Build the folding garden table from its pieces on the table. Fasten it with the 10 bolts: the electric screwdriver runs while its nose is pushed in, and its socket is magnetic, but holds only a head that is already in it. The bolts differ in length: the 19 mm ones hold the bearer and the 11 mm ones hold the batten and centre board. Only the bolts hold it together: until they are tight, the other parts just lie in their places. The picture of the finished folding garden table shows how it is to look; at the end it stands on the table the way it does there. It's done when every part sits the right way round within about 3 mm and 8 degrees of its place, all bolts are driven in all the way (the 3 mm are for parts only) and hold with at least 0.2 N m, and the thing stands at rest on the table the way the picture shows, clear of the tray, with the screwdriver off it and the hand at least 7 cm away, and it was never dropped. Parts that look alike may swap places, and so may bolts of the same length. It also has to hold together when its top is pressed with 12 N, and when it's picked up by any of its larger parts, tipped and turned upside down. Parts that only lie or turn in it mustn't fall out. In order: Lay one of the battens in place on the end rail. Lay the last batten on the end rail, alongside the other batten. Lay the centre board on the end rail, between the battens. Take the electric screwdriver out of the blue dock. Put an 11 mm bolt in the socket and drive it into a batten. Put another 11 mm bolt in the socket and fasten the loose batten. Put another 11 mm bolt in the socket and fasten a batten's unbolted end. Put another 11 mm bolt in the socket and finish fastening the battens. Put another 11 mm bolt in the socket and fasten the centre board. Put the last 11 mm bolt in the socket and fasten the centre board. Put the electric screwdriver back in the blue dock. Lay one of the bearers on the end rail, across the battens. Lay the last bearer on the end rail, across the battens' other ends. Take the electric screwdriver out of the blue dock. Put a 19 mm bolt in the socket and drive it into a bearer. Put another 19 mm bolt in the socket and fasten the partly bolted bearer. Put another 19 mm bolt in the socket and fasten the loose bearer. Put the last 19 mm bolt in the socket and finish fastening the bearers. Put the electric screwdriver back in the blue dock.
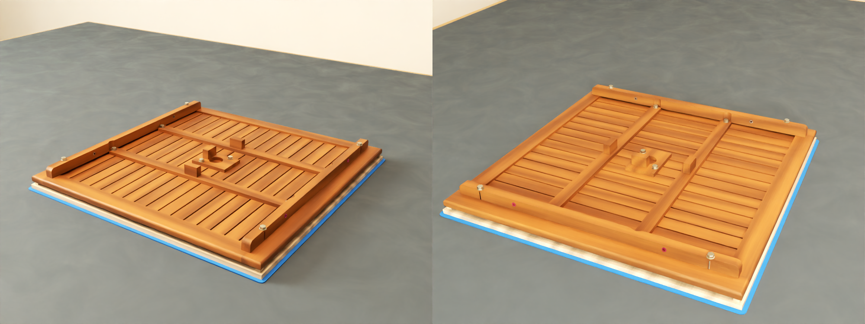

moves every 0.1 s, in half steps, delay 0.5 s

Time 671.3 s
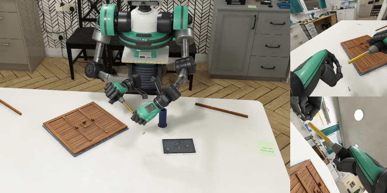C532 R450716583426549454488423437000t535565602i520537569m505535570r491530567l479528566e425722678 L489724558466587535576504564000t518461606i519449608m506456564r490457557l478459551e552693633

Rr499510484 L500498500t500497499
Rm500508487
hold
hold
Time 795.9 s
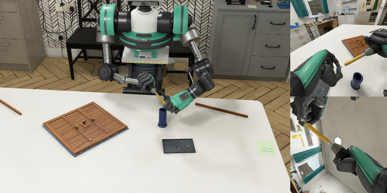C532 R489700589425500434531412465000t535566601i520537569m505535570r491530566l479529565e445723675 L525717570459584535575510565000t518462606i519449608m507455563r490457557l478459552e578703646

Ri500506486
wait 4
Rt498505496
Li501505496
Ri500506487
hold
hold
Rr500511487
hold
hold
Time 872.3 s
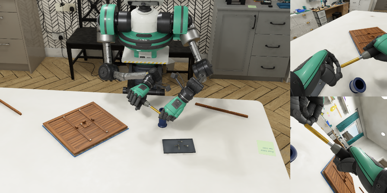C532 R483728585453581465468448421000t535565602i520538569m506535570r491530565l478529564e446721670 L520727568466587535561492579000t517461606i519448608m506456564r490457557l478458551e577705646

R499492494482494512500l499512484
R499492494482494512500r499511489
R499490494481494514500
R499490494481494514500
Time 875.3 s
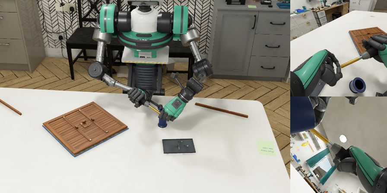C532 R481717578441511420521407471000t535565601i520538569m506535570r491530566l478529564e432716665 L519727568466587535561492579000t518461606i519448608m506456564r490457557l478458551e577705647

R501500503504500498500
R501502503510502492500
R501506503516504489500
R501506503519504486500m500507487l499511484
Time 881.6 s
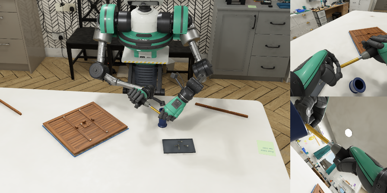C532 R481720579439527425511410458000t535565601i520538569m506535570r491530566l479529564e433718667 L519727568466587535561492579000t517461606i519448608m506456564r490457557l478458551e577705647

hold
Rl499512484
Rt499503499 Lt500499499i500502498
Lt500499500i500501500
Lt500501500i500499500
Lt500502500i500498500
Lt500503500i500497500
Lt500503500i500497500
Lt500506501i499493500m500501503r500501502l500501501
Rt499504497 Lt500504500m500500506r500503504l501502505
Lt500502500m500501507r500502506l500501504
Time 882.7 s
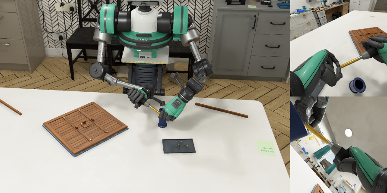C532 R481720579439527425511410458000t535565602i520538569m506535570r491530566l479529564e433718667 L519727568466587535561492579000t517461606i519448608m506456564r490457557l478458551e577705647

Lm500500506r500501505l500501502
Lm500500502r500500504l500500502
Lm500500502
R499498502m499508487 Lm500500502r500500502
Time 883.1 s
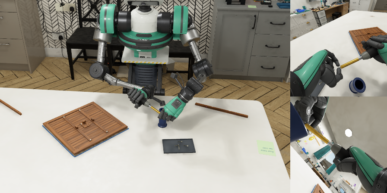C532 R481720579440527425511410458000t535565602i520538569m506535570r491530566l479529564e433718667 L519727568466587535561492579001t517465607i519443608m506456564r490458557l478458552e577705647

R495496504 L503498499l500500502
R486492510 L504498498499498502500
R475486520 L507498497m500500501l501501502
R470480521506502502500 L513492499496498500500
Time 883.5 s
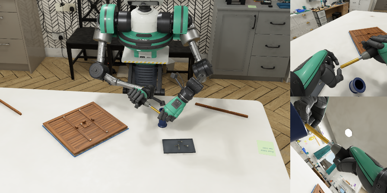C532 R481720579440527425511410458000t535565602i520538569m506535570r491530566l479529564e433718667 L519727568466587535561492579004t517467606i518439608m506457572r490460564l478460556e577705647

R473470516515502503500m500508487e462494504 L521476501488496497500
R480462506523502505500l499511484 L528458504479490496500
R486452496531502508500 L537446505472486496500
R492448487537502509500t498504498 L542436506467486495500
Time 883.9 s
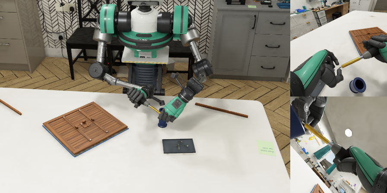C532 R481720579440527425511410458000t535565602i520538569m505535570r491530566l479529564e432718667 L520727568465587535561493579004t517467607i518439608m506457574r490460566l478460558e577705647

R494446484540502509500m501508487 L543432507467484493500
R495448485540500509500 L544430509467482493500
R494446484540500509500 L547430509468482494500
R493446486540500509500e514474464 L551432509471480493500
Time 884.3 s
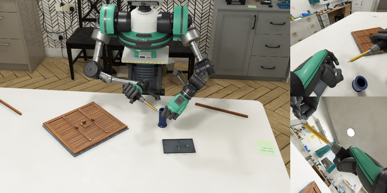C532 R475715583438532428512414451000t535565602i520538569m505535570r491530566l479529564e425717669 L523723567465590526558498582004t517467607i518439608m506457574r490460566l479461559e581705649

R494446487537500509500 L558432509472478492500
R493450488537498509500 L564434508478474490500
R490458493537496509500 L568436506484472487500
R485466497537492509500 L572438503493472486500
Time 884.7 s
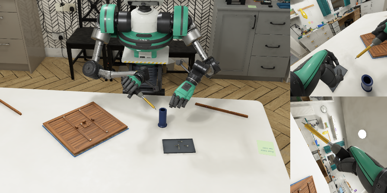C532 R473705580435545439518431430000t535565602i520538569m506535570r491530566l478529563e425715665 L532710568468595501548516586004t517467607i518439608m506457574r490460566l479461559e590706656

R482472498537488509500 L570444502499472483500
R479474499538486508500 L563456502503476485500
R478474500538486508500 L546472503503482488500
R478476505535484508500m500508487 L529484502504490491500
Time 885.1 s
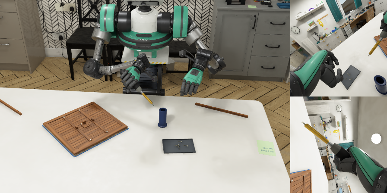C532 R471697578431553450522450416000t535565602i520538569m506535570r491530566l478529563e428709658 L542698568474594480538529588004t517467607i518439608m506457574r490460566l479461559e598704663

R476480508532482509500
R469484511529478507500 L503498499501498498500
R460492517524474504500l500512484
R455498526519468503500 L499498502
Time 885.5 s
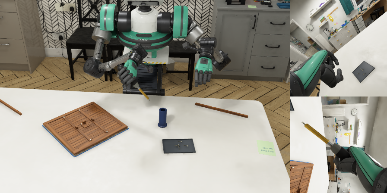C532 R468690577429560462531478408000t535565602i520538569m506535570r491530566l478529563e429705653 L558686569490595472522530593004t517467607i518439608m506457574r490460566l479461559e603698663

R452502531516466501500
R449502531511464502500e432508542
R442508531505464503500
R434512531498466503500
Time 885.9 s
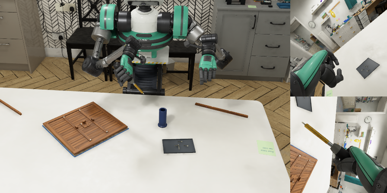C532 R463686578430563467544502410000t535565602i520538569m506535570r491530565l478529563e427701651 L562684569495596473518527594004t517467607i518439608m506457574r490460566l479461559e605696662

R430516531490466501500
R429518525483470504500
R429518514478480508500
R432516501475490513500m499507487
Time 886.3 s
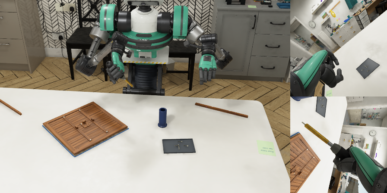C532 R453687583437565458563513424000t535565602i520538569m506535570r491530565l479529563e415703657 L562684569495596473518528594004t517467607i518439608m506457574r490460566l479461559e605696662

R436514489470498516500
R439516480471504519500
R446522472473512520500t499504497l499511484
R454528468476518523500r498511489
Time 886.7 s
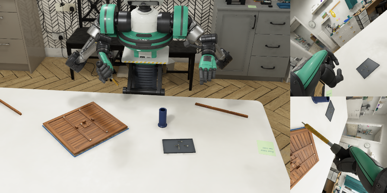C532 R440690588447560440579511440000t535565602i520538569m506535570r491530565l479529563e398706676 L562684569495596473518527594004t517467607i518439608m506457574r490460566l479461559e604696662

R465532463479524522500m500508487
R470532462480526523500e552548493
R473534461481526521500
R476538468484522518500t499503498
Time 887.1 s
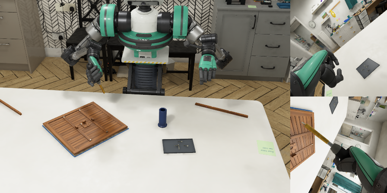C532 R427693586444541429580508441000t535565602i520538569m505535569r491530565l479530563e389705694 L562684569495596473518527594004t517467607i518439608m506457574r490460566l479461559e605696662

R485540476487516513500
R493538486493510507500m501508488
R499534494498504503500r499511490
R500524500
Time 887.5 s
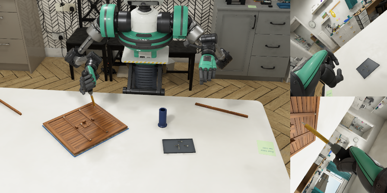C532 R419697580430523432571509430000t535566601i520538569m505535569r491530565l478529563e395711696 L562684569495596473518527594004t517467607i518439608m506457574r490460566l479461559e604696662

R501514503
R499506502
R500502500
Rt498503499
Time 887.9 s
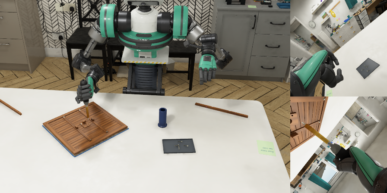C532 R414705574420506441559509420000t535566601i520538569m505535569r491530565l478529563e404718695 L562684569495596473518527594004t517467607i518439608m506457574r490460566l479461559e604696662

hold
hold
hold
hold
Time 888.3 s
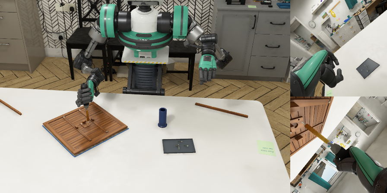C532 R414709574419505441559510420000t535566601i520538569m506535569r491530565l478529563e405719697 L562684569495596473518527594004t517467607i518439608m506457574r490460566l479461559e605696662

Rr499511490
Rm500507488
hold
hold
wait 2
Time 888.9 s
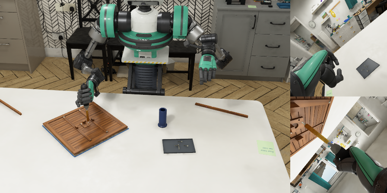C532 R414709574419506441559510420000t535565602i520538569m506535569r491530565l478529563e405719696 L562684569495596473518527594004t517467607i518439608m506457574r490460566l479461559e604696662

hold
hold
hold
Rt499503497
Rl500512485
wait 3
Rt499503499
hold
Rr500511490
hold
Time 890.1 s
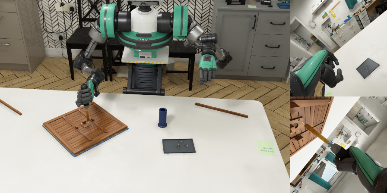C532 R414709574419506441559510420000t535566601i520538569m506535569r491531565l479530563e405719696 L562684569495596473518527594004t517467607i518439608m506457574r490460566l479461559e604696662

R500500500
R500502500i499506487
R500504500t498503498m499508488
R500504500r499511489
R500504500i500506487
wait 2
R500500500m500507488r498511490
hold
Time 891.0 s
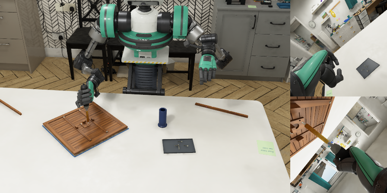C532 R414710574419506441559510420000t535565602i520538569m505535569r492531565l479530563e405719696 L562684569495596473518527594004t517467607i518439608m506457574r490460566l479461559e604696662

hold
R501500503
Rm501508488l499511484
R501500503
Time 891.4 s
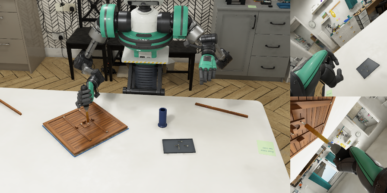C532 R413711574419506441559510420000t535565602i520538569m505535569r491531565l479530563e405719697 L562684569495596473518527594004t517467607i518439608m506457574r490460566l479461559e604696662

R500500500
R500502500t499503499
hold
hold
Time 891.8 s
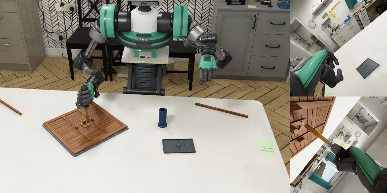C532 R413711574419506441559510420000t535565602i520538569m505535569r491531565l479530563e405719697 L562684569495596473518527594004t517467607i518439608m506457574r490460566l479461559e604696662

hold
hold
hold
Rr499511489
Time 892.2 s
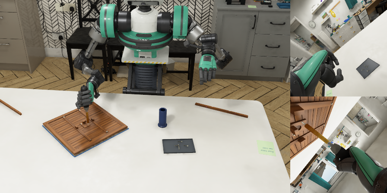C532 R413712574419506441559510420000t535565602i520538569m506535569r491531565l478529563e405719697 L562684569495596473518527594004t517467607i518439608m506457574r490460566l479461559e604696662

Ri501506487
Rt499503497
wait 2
Ri500506487m500507488r499511490
hold
R502500501
R502504501
R502508501
R500510500
R500510500t498503499
R500510500
R500510500
R500510500
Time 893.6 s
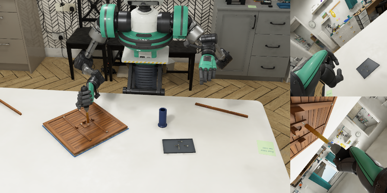C532 R414712574419506441559510420000t535565601i520538569m506535569r491530565l478529563e405719697 L562684569495596473518527594004t517467607i518439608m506457574r490460566l479461559e604696662

hold
hold
hold
hold
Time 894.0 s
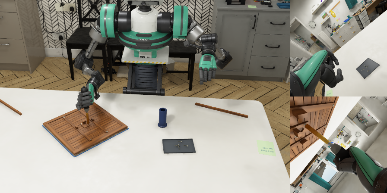C532 R413714574419506441559510420000t535565602i520538569m505535569r491530565l478529563e406720697 L562684569495596473518528594004t517467607i518439608m506457574r490460566l479461559e604696662

R502508501
hold
R502508501
Ri500506487l500512485
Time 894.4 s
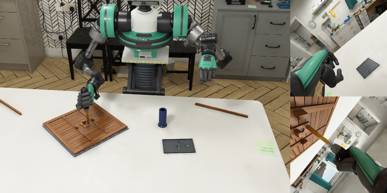C532 R413714574419506441559510420000t535565602i520538569m505535569r491530565l478529563e406720697 L562684569495596473518528594004t517467607i518439608m506457574r490460566l479461559e604696662

R502508501t499504498
hold
R502508501
R502510501
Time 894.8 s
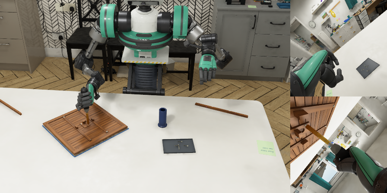C532 R413714574419506441559510420000t535565602i520538569m505535569r491530565l478529563e406720698 L562684569495596473518528594004t517467607i518439608m506457574r490460566l479461559e604696662

hold
hold
hold
hold
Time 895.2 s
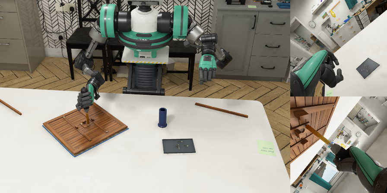C532 R413714574419506441559510420000t535565602i520538569m505535569r491531565l479530563e406720698 L562684569495596473518528594004t517467607i518439608m506457574r490460566l479461559e604696662

hold
hold
Rm500507487
R503508499
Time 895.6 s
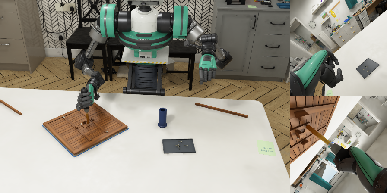C532 R413715574419506441559510420000t535565602i520538569m505535569r491531565l479530563e406720698 L562684569495596473518528594004t517467607i518439608m506457574r490460566l479461559e604696662

hold
hold
R502508501
R500508500
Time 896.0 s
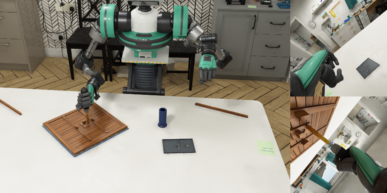C532 R413715574419506441559510420000t535565602i520538569m505535569r491531565l479530563e406720698 L562684569495596473518528594004t517467607i518439608m506457574r490460566l479461559e604696662

hold
R500510500t499504497
hold
hold
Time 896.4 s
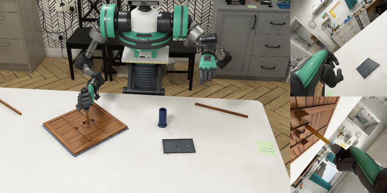C532 R413715574419506441559510420000t535565602i520538569m505535569r491531565l479530563e406720698 L562684569495596473518528594004t517467607i518439608m506457574r490460566l479461559e604696662

hold
hold
R502508501t498503498m500508488
Rl499511485
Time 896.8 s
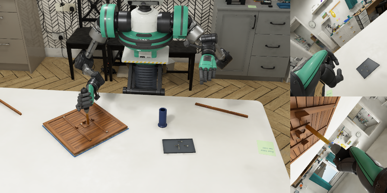C532 R413715574420506441559510420000t535565602i520538569m505535569r491531565l479530563e406720698 L562684569495596473518528594004t517467607i518439608m506457574r490460566l479461559e604696662

hold
hold
hold
hold
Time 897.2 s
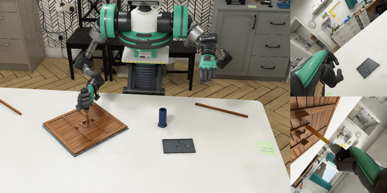C532 R413715574420506441559510420000t535566602i520538569m505535569r491531565l479530563e406720698 L562684569495596473518528594004t517467607i518439608m506457574r490460566l479461559e604696662

hold
hold
Rl500511484
hold
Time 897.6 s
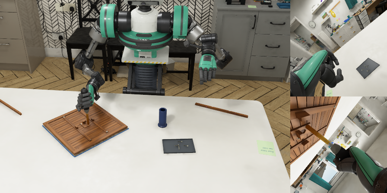C532 R413715574420506441560510420000t535565602i520538569m505536570r491531566l478530563e406720698 L562684569495596473518528594004t517467607i518439608m506457574r490460566l479461559e604696662

hold
hold
hold
Rm501507487
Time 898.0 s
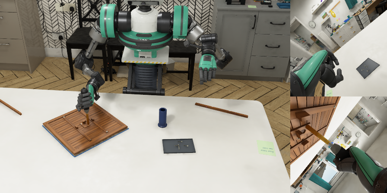C532 R413715574420506441560509420000t535565602i520538569m505536570r491531565l478530563e406720698 L562684569495596473518528594004t517467607i518439608m506457574r490460566l479461559e604696662

hold
hold
hold
hold
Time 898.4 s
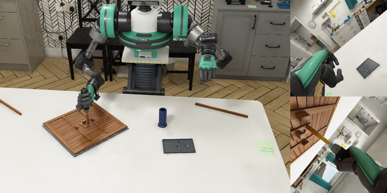C532 R413715574420506441559510420000t535565602i520538569m505535570r491531565l478530563e406720698 L562684569495596473518528594004t517467607i518439608m506457574r490460566l479461559e604696662

hold
R502504501m500507487
R502498501
R500492500
R500488500
R500480500 L500500500
R502472501
R501474503
R501484503
R500492500
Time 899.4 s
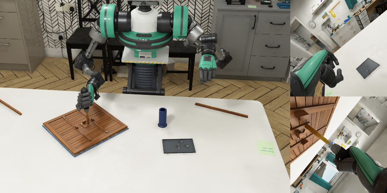C532 R413714574420506441559510420000t535565602i520538569m505535569r491531565l478530563e406720698 L562684569495596473518528594004t517467607i518439608m506457574r490460566l479461559e605696662

hold
R500500500
Rr500511489
hold
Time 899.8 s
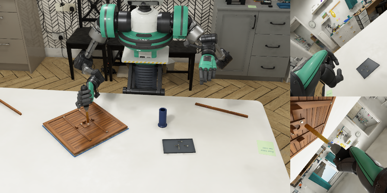C532 R413711574419505441559510420000t535565602i520538569m505535569r491531565l478530563e405719697 L562684569495596473518528594004t517467607i518439608m506457574r490460566l479461559e605696662

Rt499503499
hold
Rr499511489
Rt499503498
hold
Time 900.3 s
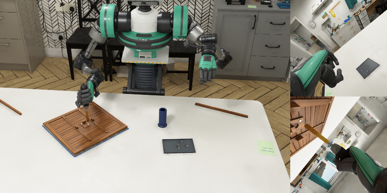C532 R413710574419506441559510420000t535565602i520538569m505535569r491531565l478530563e405719696 L562684569495596473518527594004t517467607i518439608m506457574r490460566l479461559e604696662

hold
hold
hold
Rl500511484
Rr498511490
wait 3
Ri501506487
hold
hold
Rt498502499
Rt499501499
Ri500506487
Rt499501499
Rr499511490
hold
Rt498502499l499511484
hold
Rm500508488
hold
hold
Rt498503499
hold
Ri500506487
hold
hold
Rl500511484
Rt498504498
hold
Rr500511489
Rt498504497
hold
hold
Rr499511490
R500496500
R502494501
R501488503
R501480503
R506470502
R518460502500496500500
R542454501501490498500r498511490
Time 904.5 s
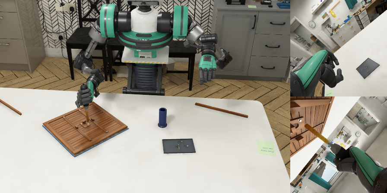C532 R413710574419506441559510420000t534565602i520538569m505535569r491531565l478530563e405719696 L562684569495596473518527594004t517467607i518439608m506457574r490460566l479461559e604696662

R565452502501482498500
R586452503501478498500
R595454504501476498500
R599454502501476498500t498504497
